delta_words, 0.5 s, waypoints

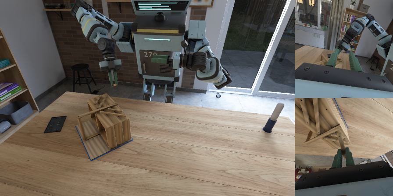R -180 401 767, 18 86 -47, 93 0 36, 12. L 35 260 758, -98 0 21, 21 0 98, 34. Base. Camera 1468, 0 54 84, 100 0 0

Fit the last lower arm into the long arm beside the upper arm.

R left 39 down 70 away 4 tipaway 21 cw 20 tipleft 4 close 3 L right 0 B500500500
